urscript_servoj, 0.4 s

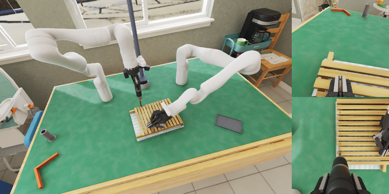R joints -11 43 -101 108 -137 -81 -5, 285 -70 263, 1 6 -100, 100 7 1, 36. L joints -24 79 -62 115 3 -3 77, 459 -40 69, 7 -86 -50, -98 -16 14, 3. Camera 908 -95 795, -69 8 -72, 21 97 -10
servoj([-0.1979, 0.7531, -1.7639, 1.8788, -2.3846, -1.4126, -0.0790]) # right
rq_move(148) # right
servoj([-0.4107, 1.3737, -1.0839, 2.0112, 0.0465, -0.0580, 1.3439]) # left
rq_move(247) # left

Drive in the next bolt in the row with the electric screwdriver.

servoj([-0.1945, 0.7547, -1.7558, 1.8922, -2.3795, -1.4029, -0.0861]) # right
rq_move(175) # right
servoj([-0.4096, 1.3710, -1.0770, 2.0111, 0.0439, -0.0571, 1.3419]) # left
rq_move(234) # left
